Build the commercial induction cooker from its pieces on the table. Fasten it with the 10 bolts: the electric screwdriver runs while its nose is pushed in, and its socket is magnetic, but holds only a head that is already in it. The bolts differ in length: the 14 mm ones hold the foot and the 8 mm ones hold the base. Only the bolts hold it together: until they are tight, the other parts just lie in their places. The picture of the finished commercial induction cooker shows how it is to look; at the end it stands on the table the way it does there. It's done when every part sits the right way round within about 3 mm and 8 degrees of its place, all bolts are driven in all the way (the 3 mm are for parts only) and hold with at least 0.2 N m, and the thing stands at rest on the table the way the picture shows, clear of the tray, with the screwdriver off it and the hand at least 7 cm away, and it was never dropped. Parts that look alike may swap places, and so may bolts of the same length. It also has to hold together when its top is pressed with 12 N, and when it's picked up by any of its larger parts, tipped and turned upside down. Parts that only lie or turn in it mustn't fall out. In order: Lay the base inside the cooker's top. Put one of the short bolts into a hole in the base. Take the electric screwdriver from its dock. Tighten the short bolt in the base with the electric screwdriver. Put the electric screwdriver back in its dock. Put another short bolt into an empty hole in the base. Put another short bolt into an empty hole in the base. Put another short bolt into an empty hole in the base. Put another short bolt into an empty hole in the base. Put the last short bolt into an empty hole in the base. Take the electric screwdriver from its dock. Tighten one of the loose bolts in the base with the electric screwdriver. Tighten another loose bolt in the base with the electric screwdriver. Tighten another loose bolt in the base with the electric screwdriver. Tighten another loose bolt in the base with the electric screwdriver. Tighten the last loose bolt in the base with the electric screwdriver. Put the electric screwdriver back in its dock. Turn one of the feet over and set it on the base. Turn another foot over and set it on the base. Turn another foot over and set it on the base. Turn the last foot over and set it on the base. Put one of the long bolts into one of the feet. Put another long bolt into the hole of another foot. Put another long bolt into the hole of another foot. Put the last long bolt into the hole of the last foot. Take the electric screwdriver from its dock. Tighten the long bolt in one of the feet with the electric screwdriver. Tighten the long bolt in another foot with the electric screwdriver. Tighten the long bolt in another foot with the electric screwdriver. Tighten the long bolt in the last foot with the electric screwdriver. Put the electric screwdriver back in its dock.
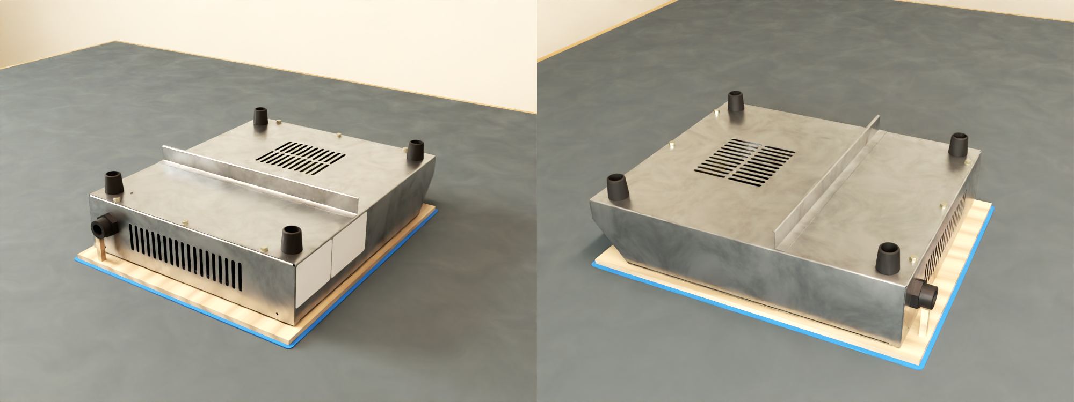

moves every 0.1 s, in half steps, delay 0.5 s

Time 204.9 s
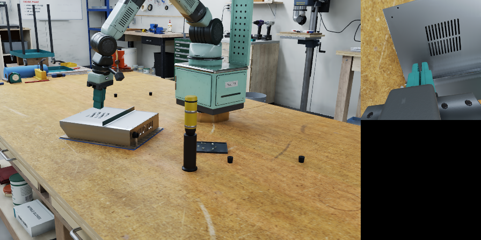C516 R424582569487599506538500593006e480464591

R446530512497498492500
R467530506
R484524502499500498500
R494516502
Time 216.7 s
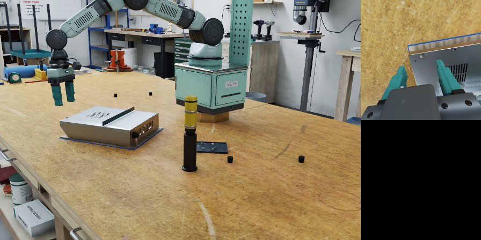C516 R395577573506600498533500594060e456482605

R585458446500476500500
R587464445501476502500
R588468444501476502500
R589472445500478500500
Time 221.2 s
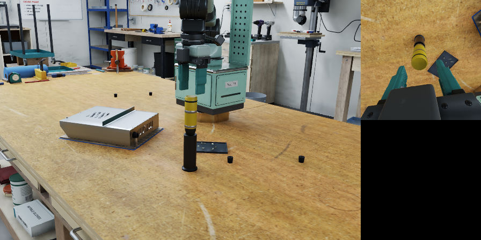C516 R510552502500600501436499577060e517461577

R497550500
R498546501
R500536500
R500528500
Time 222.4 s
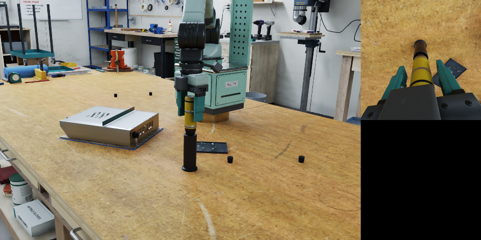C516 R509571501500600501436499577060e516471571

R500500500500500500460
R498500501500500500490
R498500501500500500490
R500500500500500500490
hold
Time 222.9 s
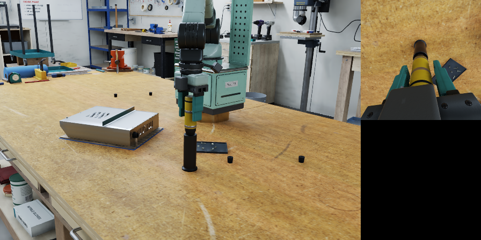C516 R509571501500600501436500577037e516471571

hold
hold
hold
hold
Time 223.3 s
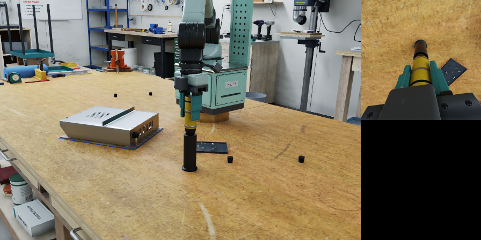C516 R509571501500600500436500577036e516471571

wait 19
R500498500
R500492500
R501482502
R501466502
R502452499
R500446497
R500440497
R500434500
R500426500
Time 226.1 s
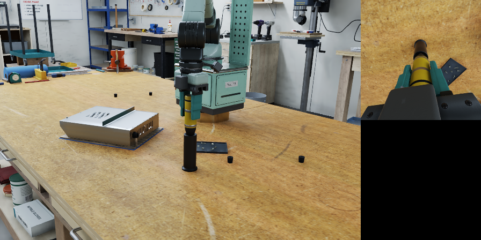C516 R509570501500600500436500577036e516470571

R500424503
R490426510
R466436524501500502500
R438448538501502504500
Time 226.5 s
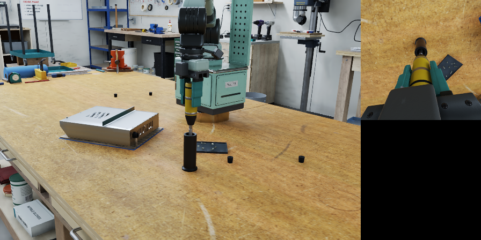C516 R510560501500600500436500577036e516465574

R421466552502502506500
R410478557503502508500
R404486559503502508500
R403492558505502506500
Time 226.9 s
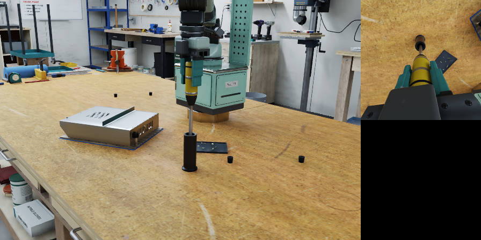C516 R509545502500600500436500577036e517459578

R406494555505502506500
R402494556503502508500
R406496555503502508500
R407500557505502509500
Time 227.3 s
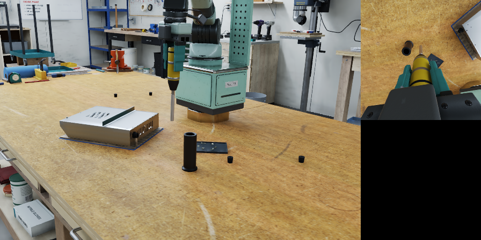C516 R494537511496600501437497577036e512452586

R407500560505502509500
R407502560503502508500
R406504558503502508500
R409506556503502508500
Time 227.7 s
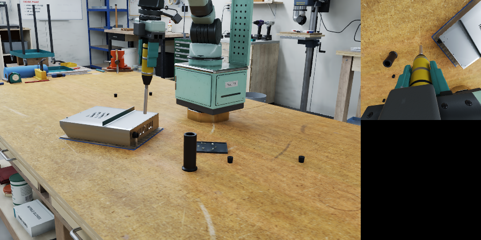C516 R474536523492600504438492578036e506448592

R409508556503502508500
R406510558503502508500
R406512558503502508500
R409516556503502508500
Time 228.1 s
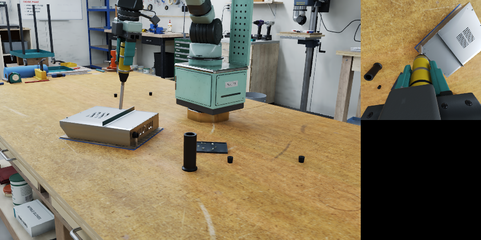C516 R455536535486599507440486579036e500447597

R413520555503502508500
R415524554503502508500
R415528551503502508500
R426534542502502506500
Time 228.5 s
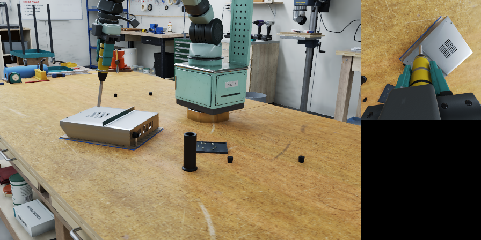C516 R435538547481598509442481579036e494448599

R445538533501500504500
R464534523
R480530513501500502500
R492518503
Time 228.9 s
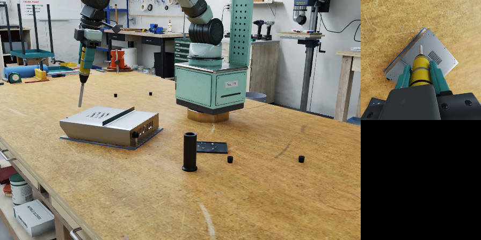C516 R417543559476596512444477579036e486451601

hold
hold
hold
hold
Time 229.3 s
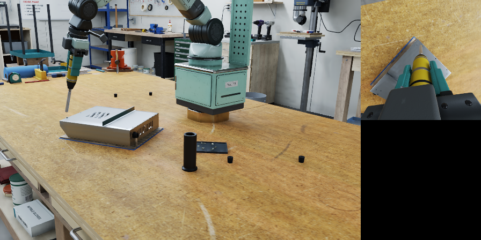C516 R405551566474596513445474579036e478456601

hold
hold
hold
hold
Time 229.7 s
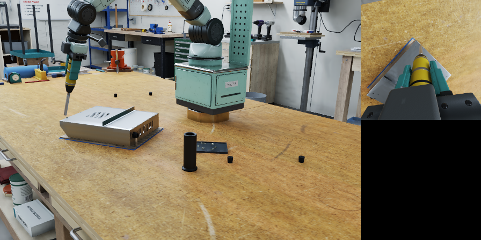C516 R404553567473595513445474579036e477458601

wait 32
R502500503
R505502506
R506504508
R503506508
R502506506
R500504503
R498502501
R497502500
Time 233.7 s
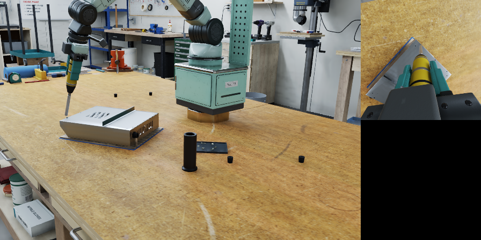C516 R404554567473595513445474579036e478457601

hold
hold
R502500499
hold
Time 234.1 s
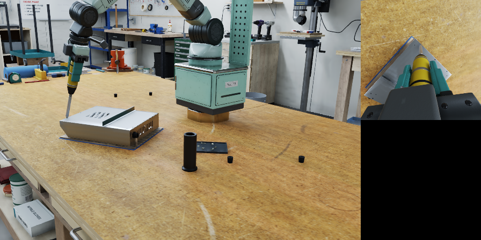C516 R405555568473595513445474579036e478457601

R503500500
R501500502
R500502500
R497504500
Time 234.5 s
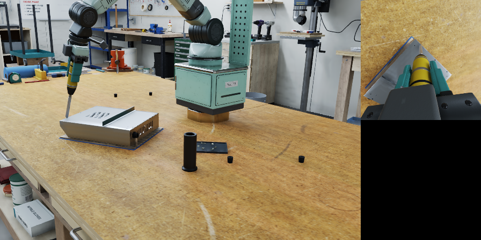C516 R404556568474596513445474579036e477457601

hold
R498504501
hold
R498506501
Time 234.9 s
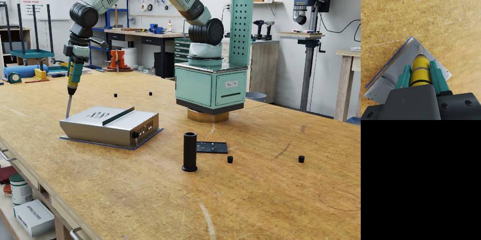C516 R405556568473595513445474579036e478457601

R498504501
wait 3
R497502500
hold
R497500502
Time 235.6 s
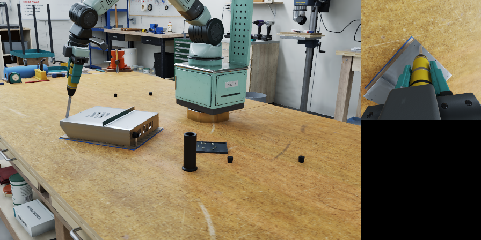C516 R404556568473595513445474579036e477458601

R497500502
R497498502
hold
hold
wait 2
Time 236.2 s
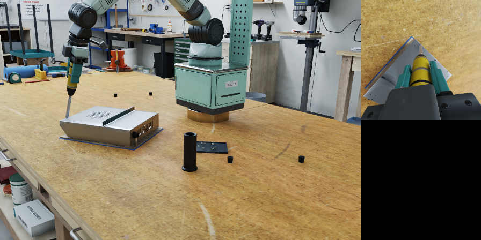C516 R404556568474596514445474579036e477458601

hold
hold
hold
hold
hold
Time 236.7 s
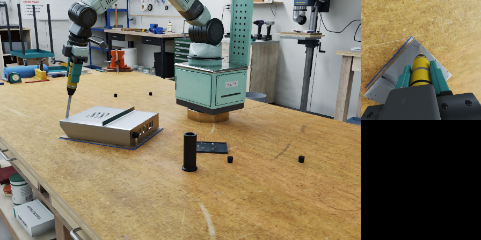C516 R404556569474596513445474579036e477458601

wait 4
R498494501500500500500
R494492502498500497500
R488492504495500491500
R483494508493500488500
R483496508493500488500
R479496509492500486500
R477498510492500483500
R474498513491500482500
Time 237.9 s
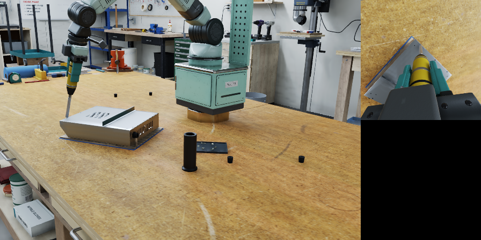C516 R404555569475596512445476580036e476458602

R476500511489500483500
R480500510492500486500
R485500507494500489500
R490500503
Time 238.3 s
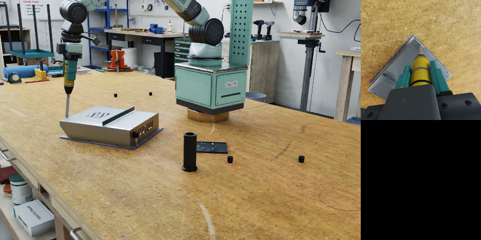C516 R400555571485599508443485581036e470460606

hold
hold
R500500500498500501500
hold
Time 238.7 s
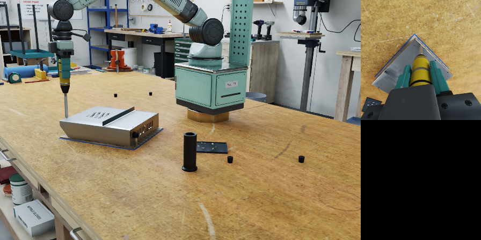C516 R395555573497600501442497581036e462466611

hold
hold
hold
hold
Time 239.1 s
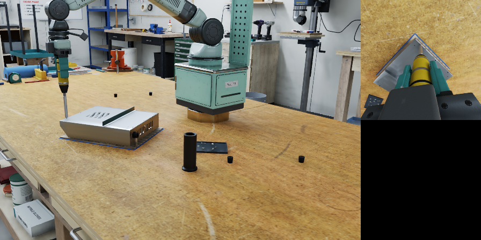C516 R394555574500600500442500581036e460468612

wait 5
R497502500
R497504500
R497506500
R500508500
R500508500
R500508500
hold
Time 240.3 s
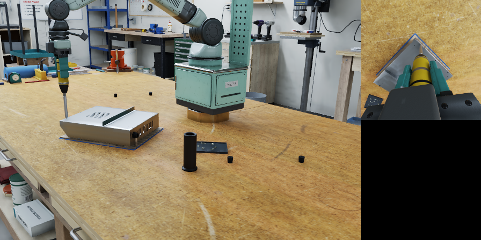C516 R394555574500600500442500581036e460468612

hold
hold
hold
R500508500
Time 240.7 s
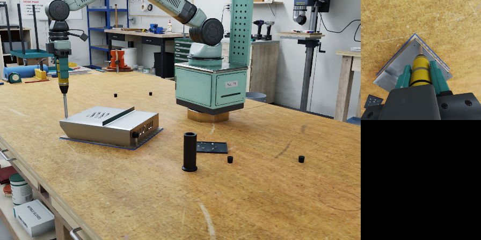C516 R394555574500600500442500581036e460468612

hold
hold
hold
hold
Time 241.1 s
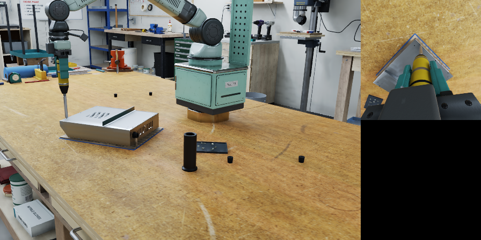C516 R394555574500600500442500581036e460468612

R500508500
hold
hold
hold
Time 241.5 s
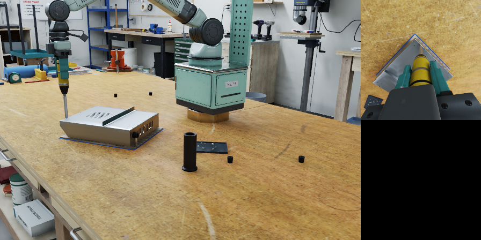C516 R394555574500600500442500581036e460468612

hold
R500508500
hold
hold
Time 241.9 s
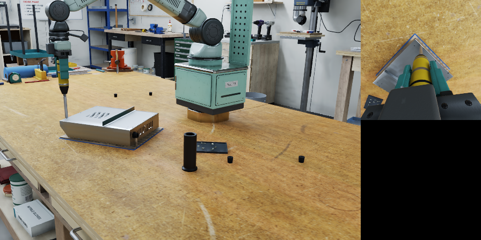C516 R394556574500600500442500581036e460468612

hold
R500508500
hold
hold
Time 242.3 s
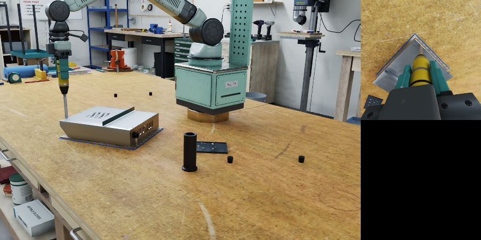C516 R394556574500600500442500581036e460468612

hold
hold
hold
hold
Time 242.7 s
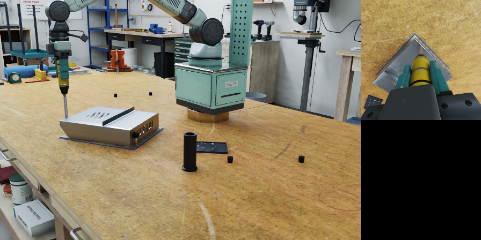C516 R394556574500600500442500581036e460468612

hold
hold
hold
hold
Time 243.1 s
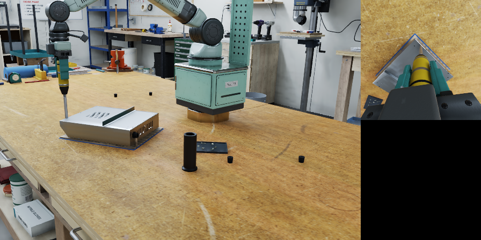C516 R394556574500600500442500581036e460468612

hold
hold
hold
hold
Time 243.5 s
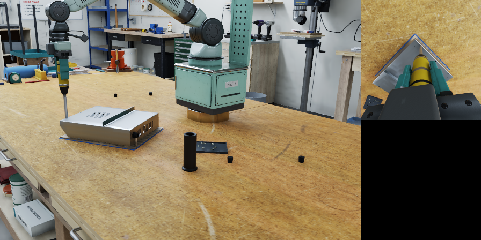C516 R394556574500600500442500581036e460468612

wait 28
R500502500
R499496498
R503480498
R508464494
R531448478500498500500
R562450459500496500500
R584460445500494500500
R593470440500494500500
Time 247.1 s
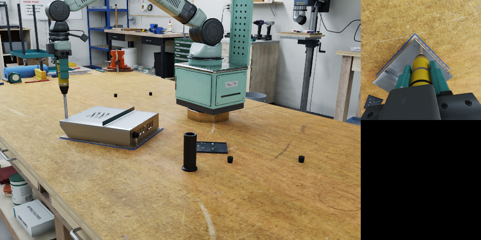C516 R394555574500600500442500581036e460468612

R594478442500494497500
R596480441499494498500
R593484443500494500500
R597486439500492500500
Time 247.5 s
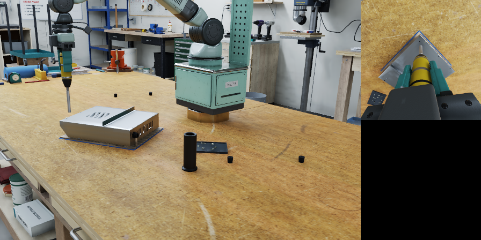C516 R400548569499600500441500581036e465462612

R593488443502494499500
R596490441500494500500
R596492441500494500500
R597494439500494500500
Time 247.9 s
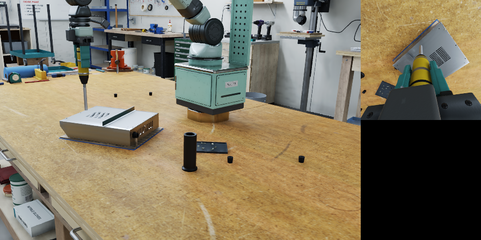C516 R419543557500600500437500578036e476453608

R596496441500494500500
R596496441499492498500
R594494442499492498500
R593494443500494500500
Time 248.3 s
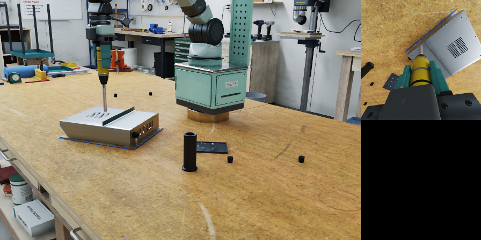C516 R439540545499600500434500575036e486449603

R596496441500494500500
R594498439500494500500
R596500438500494500500
R593500440500494500500
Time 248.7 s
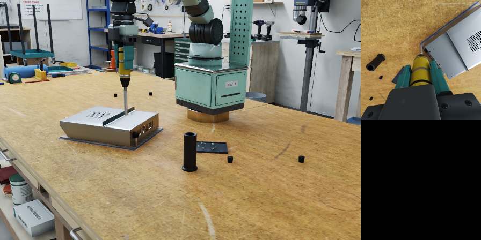C516 R460540532500600500430500572036e495448598

R593500440499494498500
R593500443499494498500
R578502454500494500500
R566504461
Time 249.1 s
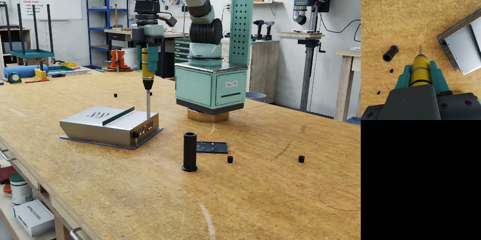C516 R479539520500600500427500568036e503449592

R545506473500498500500
R526504482
R514502492
hold
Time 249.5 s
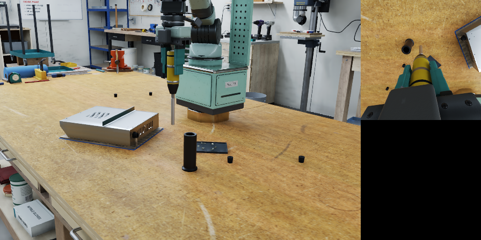C516 R498540508500600500424500565036e510454584

hold
hold
hold
hold
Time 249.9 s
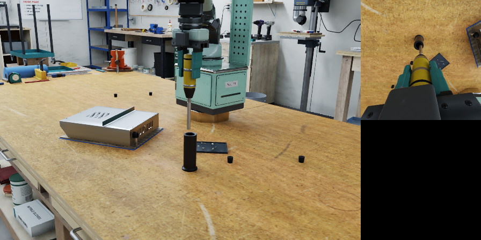C516 R509541501500600500423500564036e515459579

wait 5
R500500500
R499506498
R500514497
R499528496
R500542497
R500554497e489522486
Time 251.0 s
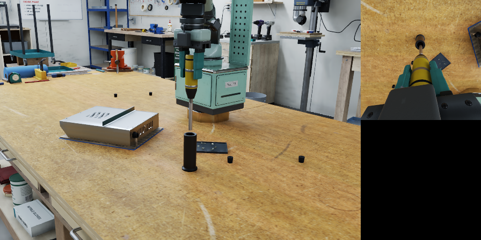C516 R509541501500600500423500564036e515458579

R503558498
R502560499
R503558500
R500548500
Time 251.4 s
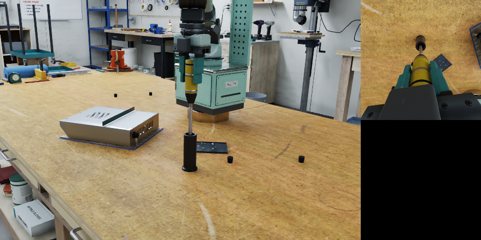C516 R509546501500600500423500564036e515460578

R500540500
R500528500
R500520500
hold
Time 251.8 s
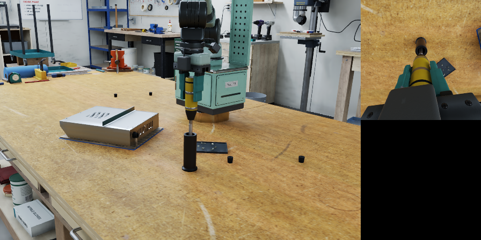C516 R510559500500600500423500564036e514465575

hold
R499498498
hold
hold
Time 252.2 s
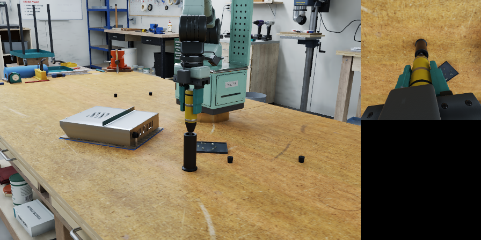C516 R510566500500600500423500564036e513469572

hold
hold
R500500503
R499502506
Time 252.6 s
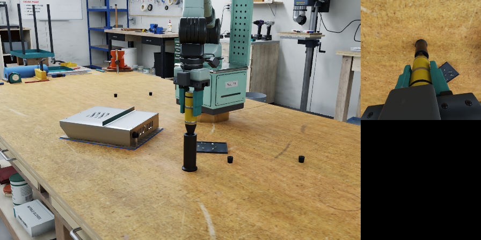C516 R510568500500600500423500564036e513469572

R498506504
R498508501
R500510500
R500508500
R500506500
R500504500
